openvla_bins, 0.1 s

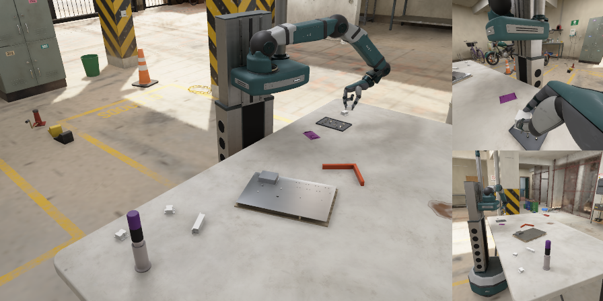R 586 -215 1817, -24 95 -18, -92 -16 35, 5, tips 15 32 125, 15 61 126, 6 44 64. Base. Camera 815, -4 -88 -48

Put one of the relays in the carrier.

129 133 121 128 133 131 0 128 128 128 128 128 128 128 128 128 128 128 128
